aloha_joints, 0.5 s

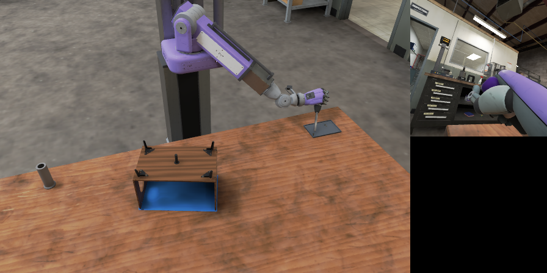R joints -49 55 98 137 -44 -121, 384 591 86, -7 84 -53, 45 51 74, 0, tips 36 65 102, 19 32 74, 5 29 74, -8 26 69, -20 27 68. Torso joints 695. Base. Camera 1567 -364 1031, -74 20 -64, 29 96 -3
[-0.859, 0.967, 0.098, 2.395, -0.768, -2.117, 0.00, 0.036, 0.065, 0.102, 0.019, 0.032, 0.074, 0.005, 0.029, 0.074, -0.008, 0.026, 0.069, -0.020, 0.027, 0.068, 0.695, 0.000, 0.000, 0.000]

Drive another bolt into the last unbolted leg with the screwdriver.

[-0.854, 0.961, 0.099, 2.384, -0.767, -2.120, 0.00, 0.034, 0.068, 0.100, 0.020, 0.030, 0.068, 0.006, 0.029, 0.073, -0.009, 0.029, 0.053, -0.017, 0.028, 0.053, 0.695, 0.000, 0.000, 0.000]
